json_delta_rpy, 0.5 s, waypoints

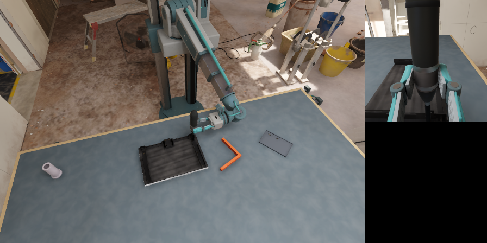R 648 -95 142, 5 -100 0, -100 -5 0, 34. Base. Camera 1177 -277 909, -59 14 -79, 27 96 -3

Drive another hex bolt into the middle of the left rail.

{"arm": {"position": {"x": 0.6, "y": -1.5, "z": 20.7}, "rotation": {"roll": -0.1, "pitch": 0.0, "yaw": 0.0}, "grip": 0.00}}
